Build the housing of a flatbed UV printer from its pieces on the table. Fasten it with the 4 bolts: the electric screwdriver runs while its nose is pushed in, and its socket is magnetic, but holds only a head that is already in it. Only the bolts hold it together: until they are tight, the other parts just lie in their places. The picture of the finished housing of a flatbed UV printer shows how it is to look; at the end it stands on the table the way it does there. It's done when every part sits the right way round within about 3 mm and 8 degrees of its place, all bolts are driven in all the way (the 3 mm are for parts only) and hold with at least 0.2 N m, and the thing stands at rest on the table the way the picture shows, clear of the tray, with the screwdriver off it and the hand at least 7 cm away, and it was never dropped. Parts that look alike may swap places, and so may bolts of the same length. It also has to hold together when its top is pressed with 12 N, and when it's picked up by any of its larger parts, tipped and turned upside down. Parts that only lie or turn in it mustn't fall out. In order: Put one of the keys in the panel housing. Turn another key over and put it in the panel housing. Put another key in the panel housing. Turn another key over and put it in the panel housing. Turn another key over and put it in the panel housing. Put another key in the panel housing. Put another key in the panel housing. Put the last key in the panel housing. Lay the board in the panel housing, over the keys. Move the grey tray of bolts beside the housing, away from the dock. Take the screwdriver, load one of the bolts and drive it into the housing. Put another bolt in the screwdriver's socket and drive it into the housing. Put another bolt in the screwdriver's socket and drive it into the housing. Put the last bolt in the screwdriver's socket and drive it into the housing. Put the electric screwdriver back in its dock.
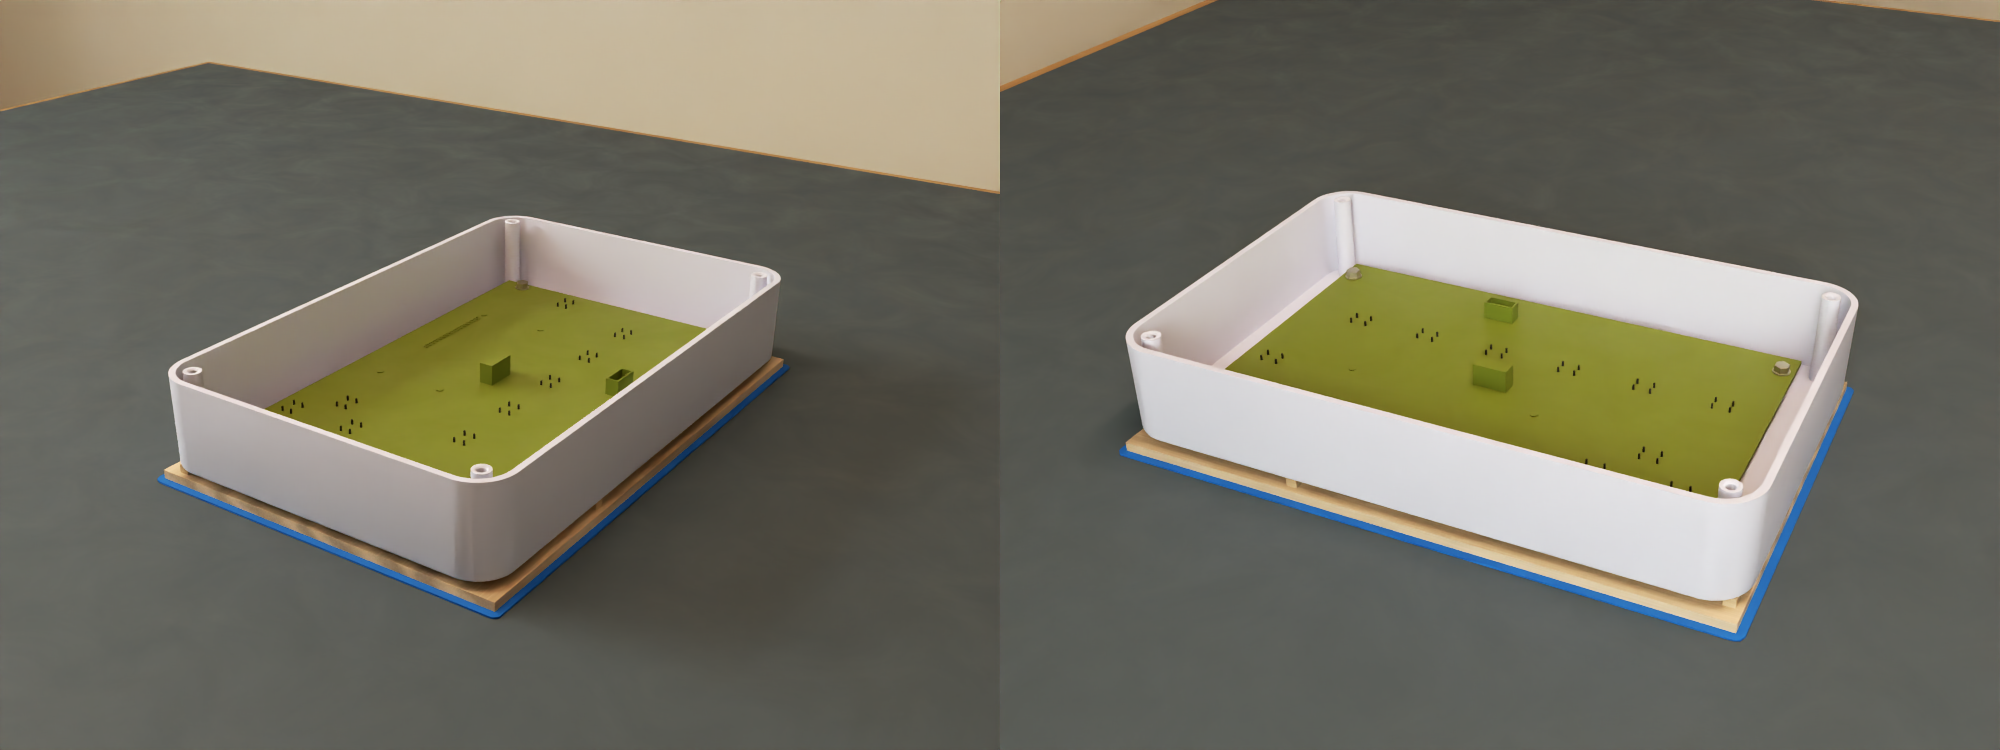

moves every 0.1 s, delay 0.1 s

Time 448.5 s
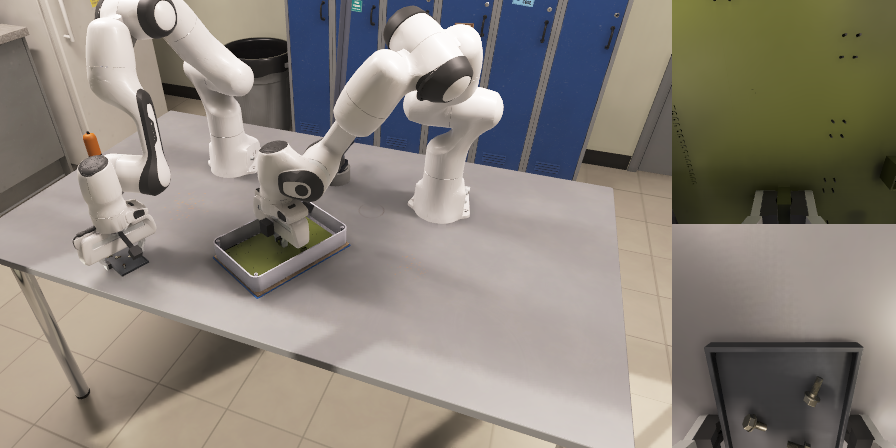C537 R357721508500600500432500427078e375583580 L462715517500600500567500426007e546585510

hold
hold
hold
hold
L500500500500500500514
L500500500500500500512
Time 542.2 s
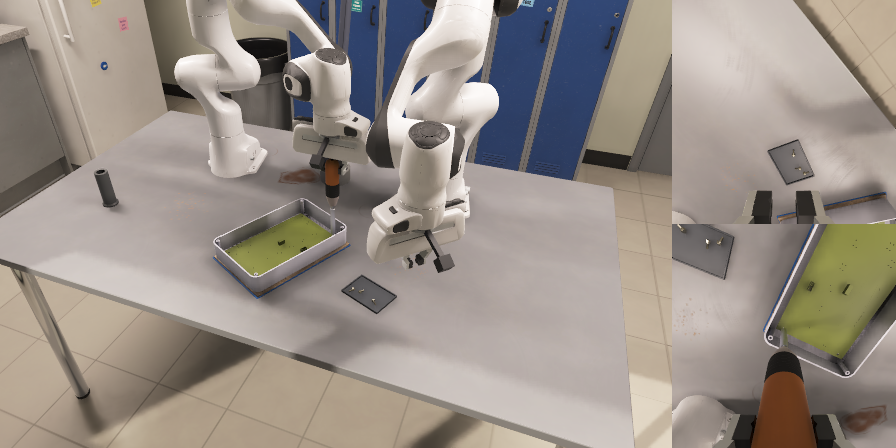C537 R497663525500600501407500537037e423562604 L539669443500600500408500460016e572560540

hold
hold
hold
hold
hold
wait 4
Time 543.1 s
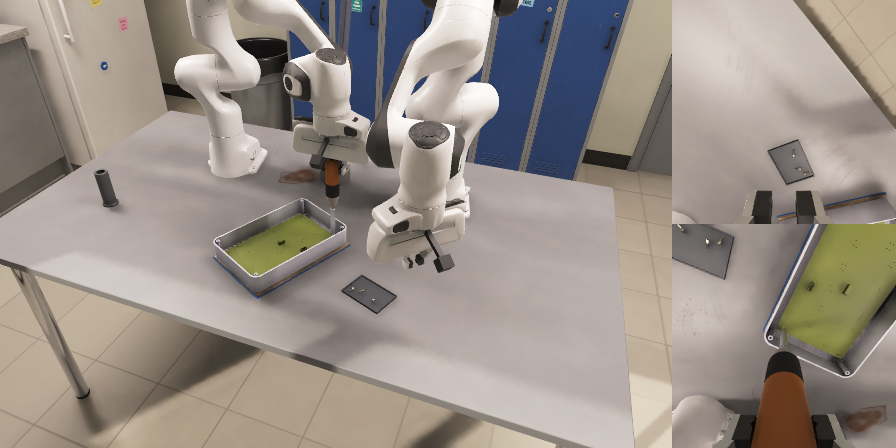C537 R497663525500600501407500537037e423562604 L539669443500600500408500460016e572560540

hold
hold
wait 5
R501500500
R501499499
R501500498
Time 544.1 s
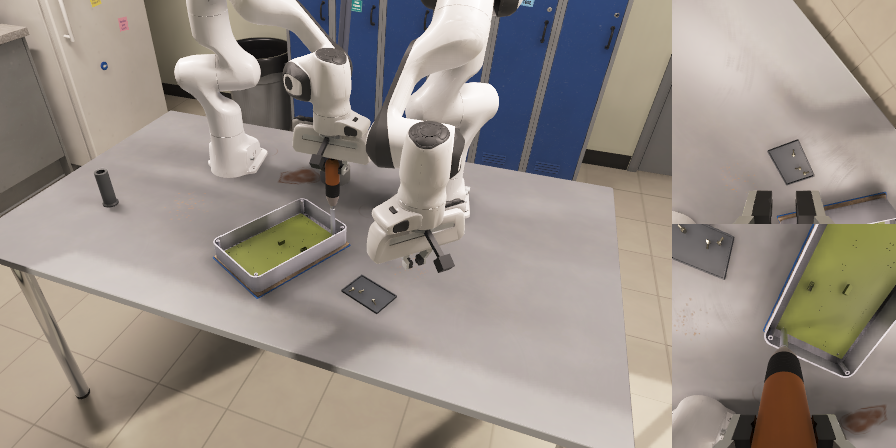C537 R497663525500600501407500537037e423562604 L539669443500600500408500460016e572560540

R501500498
hold
R500500499
R500500499
hold
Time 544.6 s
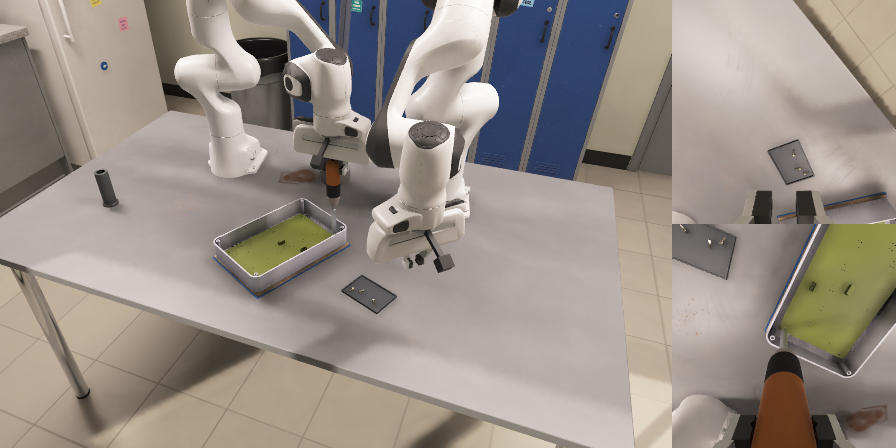C537 R497663524501600501407500537037e423562603 L539669443500600500408500460016e572560540

R499501501
R499502502
R499503502
hold
R500503500
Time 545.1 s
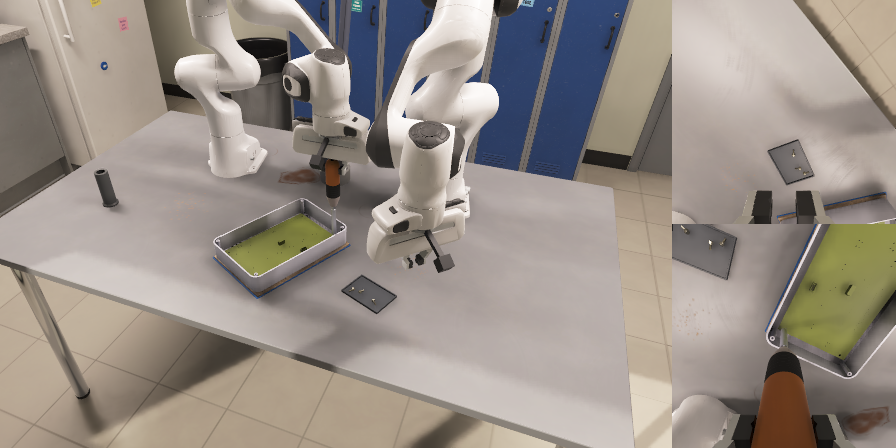C537 R497663524501600500407501537037e423562604 L539669443500600500408500460016e572560540

hold
hold
hold
hold
hold
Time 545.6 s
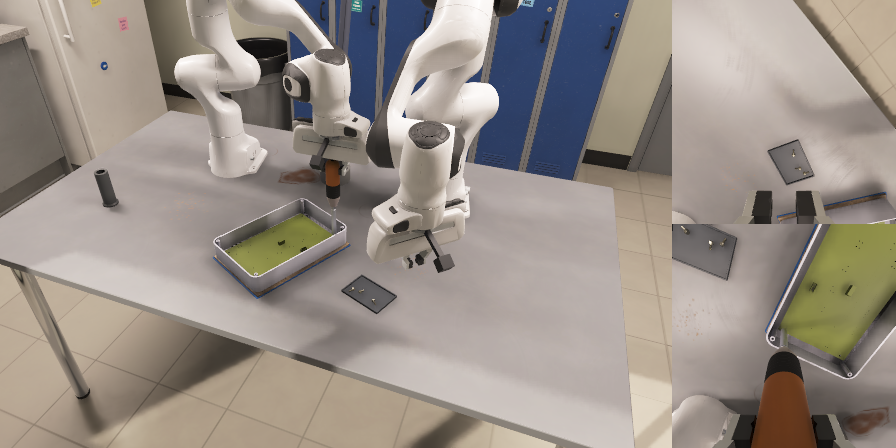C537 R497663524501600500407501537037e423562604 L539669443500600500408500460016e572560540

hold
hold
hold
hold
hold
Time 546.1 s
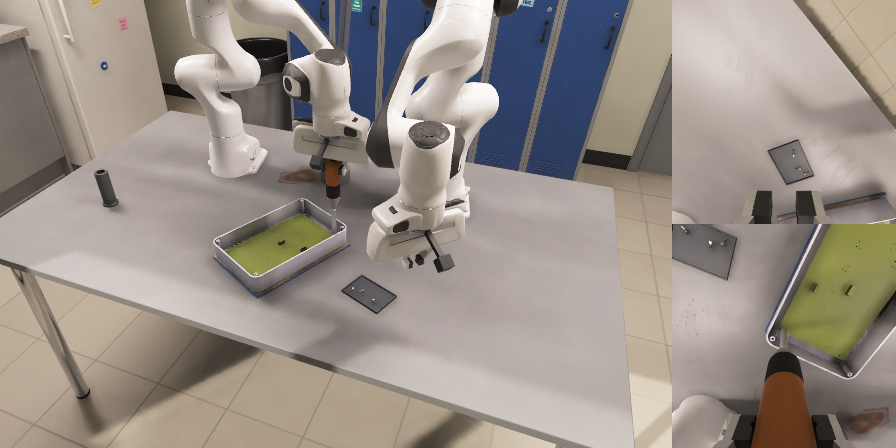C537 R497663524501600500407501537037e423562604 L539669443500600500408500460016e572560540

hold
hold
hold
hold
hold
